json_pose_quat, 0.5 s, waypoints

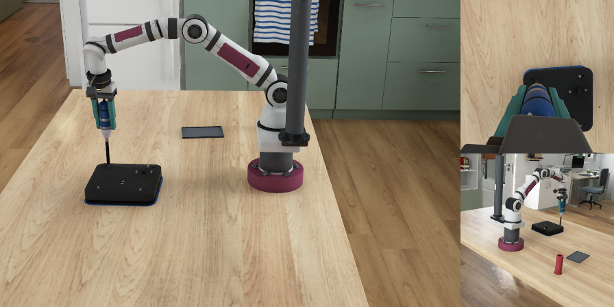R 509 -11 174, -3 -16 -99, -98 20 0, 34. Camera 144 1802 893, 0 -91 -41, -100 0 1
{"arm": {"position": [0.509, -0.011, 0.174], "rotation": [0.061, 0.631, -0.771, 0.051], "gripper": 0.034}}

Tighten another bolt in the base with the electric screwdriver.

{"arm": {"position": [0.505, -0.014, 0.172], "gripper": 0.000}}
